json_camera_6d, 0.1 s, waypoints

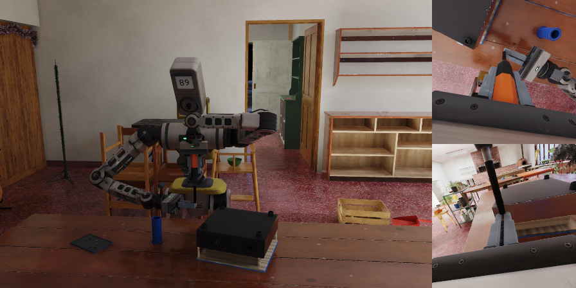R -97 258 1544, 97 6 -25, -26 20 -94, 3. L -89 109 1512, 1 98 20, -100 -1 8, 27. Base. Camera 702, -1 -98 -21
{"right": {"position": [-0.097, 0.258, 1.544], "rotation": [0.002, -0.978, -0.210, -0.260, 0.203, -0.944], "gripper": 0.003}, "left": {"position": [-0.089, 0.109, 1.512], "rotation": [-0.076, 0.201, -0.977, -0.997, -0.009, 0.075], "gripper": 0.027}, "base": [0.000, 0.000, 0.000]}

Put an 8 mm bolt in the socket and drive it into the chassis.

{"right": {"position": [-0.097, 0.258, 1.544], "rotation": [-0.004, -0.978, -0.208, -0.261, 0.202, -0.944], "gripper": 0.005}, "left": {"position": [-0.089, 0.108, 1.512], "rotation": [-0.076, 0.203, -0.976, -0.997, -0.006, 0.076], "gripper": 0.008}, "base": [0.000, 0.000, 0.000]}
